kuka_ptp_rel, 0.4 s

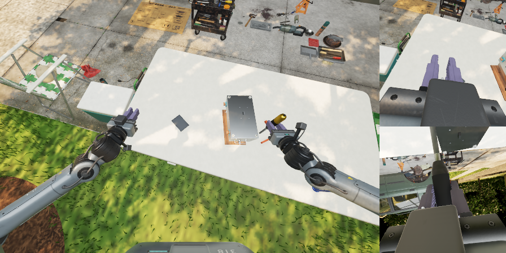R joints 19 84 -68 121 21 -36 -104, 477 -397 1119, 85 -2 -53, 3 100 0, 30. L joints 2 63 -37 129 12 -42 54, 506 247 1187, 89 -16 -42, -18 -98 0, 18. Torso joints 650. Base. Head 0 69. Camera 216 0 1758, 36 0 -93, 0 -100 0

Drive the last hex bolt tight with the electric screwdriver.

R: PTP_REL {A1 2.58, A2 -2.18, A3 1.89, A4 -0.37, A5 -11.38, A6 -3.80, A7 4.56}
R: GRIP(0.4)
L: PTP_REL {A1 0.01, A2 -0.07, A3 -0.03, A4 0.00, A5 0.04, A6 -0.02, A7 -0.07}
